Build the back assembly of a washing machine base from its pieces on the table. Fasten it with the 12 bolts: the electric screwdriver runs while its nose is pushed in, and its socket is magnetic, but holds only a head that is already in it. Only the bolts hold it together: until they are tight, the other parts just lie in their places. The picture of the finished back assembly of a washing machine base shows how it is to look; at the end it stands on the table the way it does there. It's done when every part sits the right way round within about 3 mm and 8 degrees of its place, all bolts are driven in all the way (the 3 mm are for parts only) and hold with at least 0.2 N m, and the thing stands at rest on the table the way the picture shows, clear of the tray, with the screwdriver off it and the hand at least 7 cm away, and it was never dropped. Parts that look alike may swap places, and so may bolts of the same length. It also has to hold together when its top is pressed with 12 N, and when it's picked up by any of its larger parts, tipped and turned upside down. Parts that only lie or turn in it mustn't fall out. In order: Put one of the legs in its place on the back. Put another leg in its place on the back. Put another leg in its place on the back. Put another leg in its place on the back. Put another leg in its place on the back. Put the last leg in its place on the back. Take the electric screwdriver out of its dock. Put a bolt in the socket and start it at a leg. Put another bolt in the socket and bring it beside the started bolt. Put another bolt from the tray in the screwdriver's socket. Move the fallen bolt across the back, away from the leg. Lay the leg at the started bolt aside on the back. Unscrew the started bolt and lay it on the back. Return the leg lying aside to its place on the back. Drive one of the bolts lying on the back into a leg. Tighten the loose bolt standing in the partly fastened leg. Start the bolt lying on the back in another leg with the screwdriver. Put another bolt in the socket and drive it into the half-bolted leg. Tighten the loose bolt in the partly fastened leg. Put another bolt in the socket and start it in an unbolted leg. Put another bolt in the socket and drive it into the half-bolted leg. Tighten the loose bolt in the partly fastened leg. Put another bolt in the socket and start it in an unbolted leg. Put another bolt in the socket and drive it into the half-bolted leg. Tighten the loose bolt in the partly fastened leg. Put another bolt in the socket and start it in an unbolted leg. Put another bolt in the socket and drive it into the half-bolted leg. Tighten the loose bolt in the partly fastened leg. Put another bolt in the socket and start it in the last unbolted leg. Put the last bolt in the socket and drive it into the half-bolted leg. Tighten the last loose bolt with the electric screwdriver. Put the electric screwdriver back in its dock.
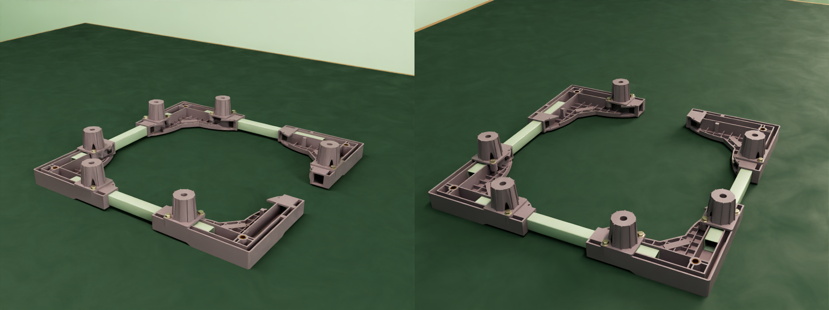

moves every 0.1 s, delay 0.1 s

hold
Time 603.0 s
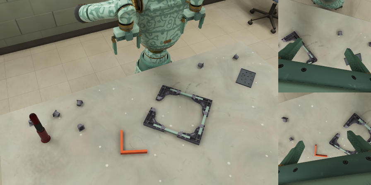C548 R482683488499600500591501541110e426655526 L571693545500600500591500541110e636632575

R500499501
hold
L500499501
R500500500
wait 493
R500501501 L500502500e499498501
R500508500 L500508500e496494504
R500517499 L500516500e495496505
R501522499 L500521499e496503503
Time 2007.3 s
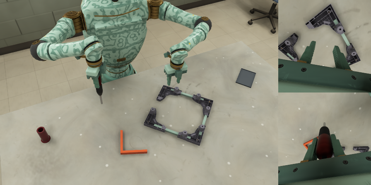C548 R449701448500600499520501598031e384670471 L544734479499600500595501532046e585681540

hold
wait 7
R496499499
R490499496
R480499491
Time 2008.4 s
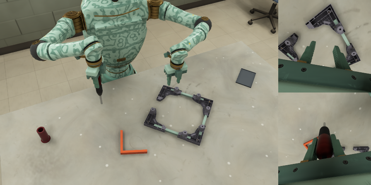C548 R448701447500600499520501598031e383670471 L544734479499600500595501532046e585681540

R470500486e479499507
R463500482
R460500479
R457499478
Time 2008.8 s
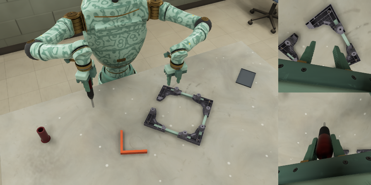C548 R436702441500600499520501598031e375670474 L544734479499600500595501532046e585681539

R456499479
R456500479e482501510
R456500479
R456500479
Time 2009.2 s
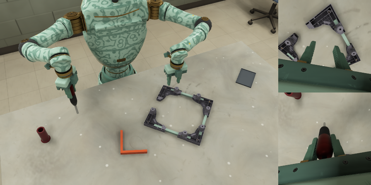C548 R417703431500600499520501598031e366672478 L544734479499600500595501532046e585681539

R456500478
R455500478500500500500
R456499479
R459499481
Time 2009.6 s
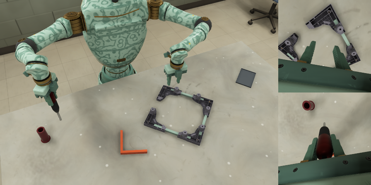C548 R398703422500600500520500598031e363673480 L544734479499600500595501532046e585681539

R464500483
R473500487
R483499492
R492498496499500500500
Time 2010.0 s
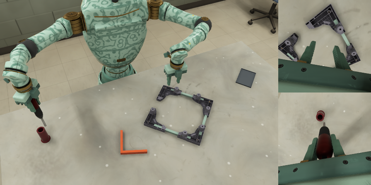C548 R382704414501600500520500598031e363674479 L544734479499600500595501532046e585681539

R498498499
hold
hold
hold
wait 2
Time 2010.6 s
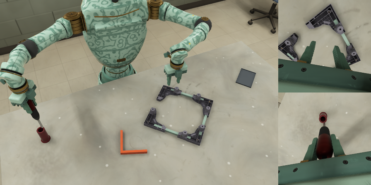C548 R380704413501600499520501598031e364674479 L544734479499600500595501532046e585681539

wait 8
R499499501
R497500501
R496501501
R497502501
R497502500
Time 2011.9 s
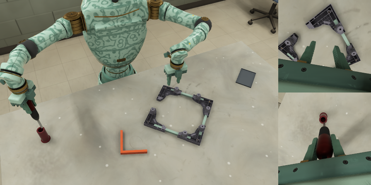C548 R379704413501600499520501598031e363675479 L544734479499600500595501532046e585681539

R496501500
R496501501
R496502501
R497502501
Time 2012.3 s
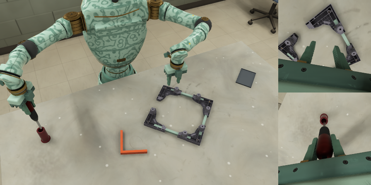C548 R377706413501600499520501598031e363676480 L544734479499600500595501532046e585681539

R497502501
R498502501
R498502501
R499503501
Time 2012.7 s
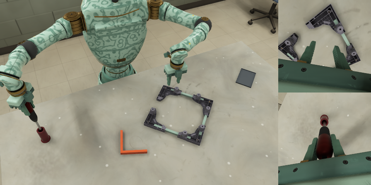C548 R376708413501600499520501598031e362677480 L544734479499600500595501532046e585681539

R500503501
R500503501
R500503501
R500503501
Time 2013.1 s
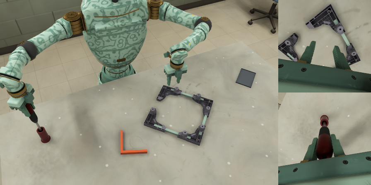C548 R376710413501600499520501598031e362678480 L544734479499600500595501532046e585681539

R499503501
R499502501
R500500501
hold
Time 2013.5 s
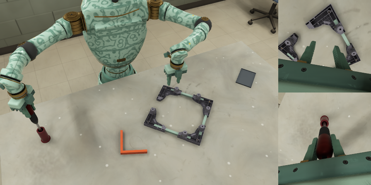C548 R375712413501600499520501598031e361679480 L544734479499600500595501532046e585681539

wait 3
R500499501
R500502501
R500505501
R500512500
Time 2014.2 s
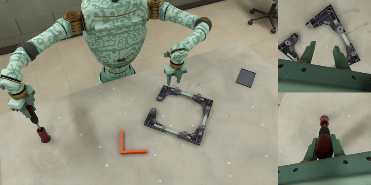C548 R376713413501600499520501598031e361679481 L544734479499600500595501532046e585681539

R500518500
R500520501
R500520501
R499516501
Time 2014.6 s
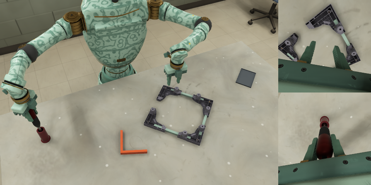C548 R376720412500600499520501598031e360683481 L544734479499600500595501532046e585681539

R500510501
R500504501
hold
hold
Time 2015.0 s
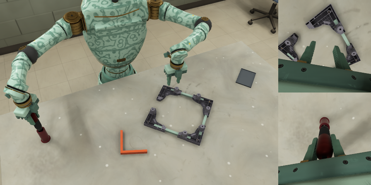C548 R376726413501600499520501598031e359686482 L544734479499600500595501532046e585681539

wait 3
R500501500
R500503500
R500504501
R501504502
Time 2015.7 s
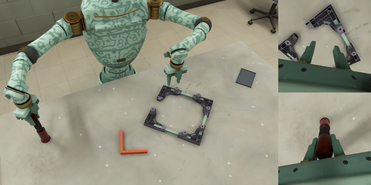C548 R375727412500600499520501598031e360686482 L544734479499600500595501532046e585681539

R501504502
R500504501
R499503501
R500503501
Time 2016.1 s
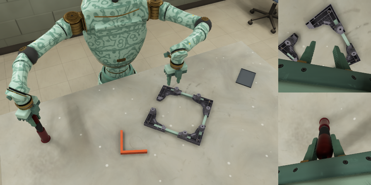C548 R376730413501600499520501598031e359687482 L544734479499600500595501532046e585681539

R500504501
R500498501500500500500
hold
hold
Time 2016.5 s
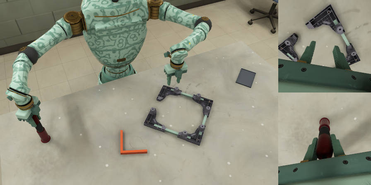C548 R376730413501600498520501598031e359688483 L544734479499600500595501532046e585681539

hold
hold
hold
hold
R499499501500500500538
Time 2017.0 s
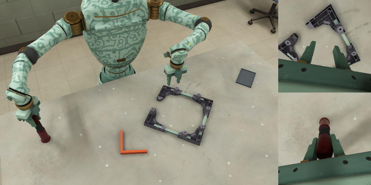C548 R376730413501600499520501598031e359687483 L544734479499600500595501532046e585681539

hold
hold
R500500500
hold
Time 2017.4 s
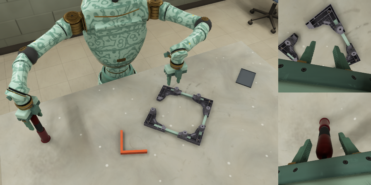C548 R375730413501600499520501598069e359687483 L544734479499600500595501532046e585681539

hold
R500498501
R500495501
R500490501
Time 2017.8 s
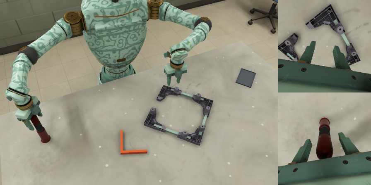C548 R376730413501600499520501598069e359687483 L544734479499600500595501532046e585681539

R499483501
R499477501
R500472501
R501469500
